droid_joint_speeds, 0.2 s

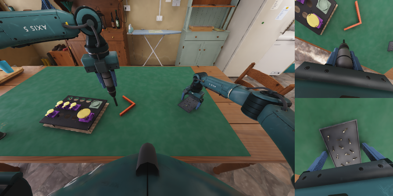R joints 73 30 -88 45 -96 76 -113, 600 -306 15, -1 0 -100, 78 63 -1, 110. L joints 116 39 -101 101 -70 91 -105, 448 159 291, 1 -1 -100, 26 -97 1, 35. Torso joints 363. Base. Head 0 44. Camera 112 0 535, 72 0 -70, 0 -100 0

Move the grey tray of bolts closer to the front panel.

[-0.01, -0.01, 0.00, 0.00, 0.00, -0.01, 0.01, 0.00, 0.00, 0.00, 0.00, 0.00, 0.00, 0.00, 0.00, 0.77, 0.000, 0.000, 0.000, 0.00, 0.00, 0.00]
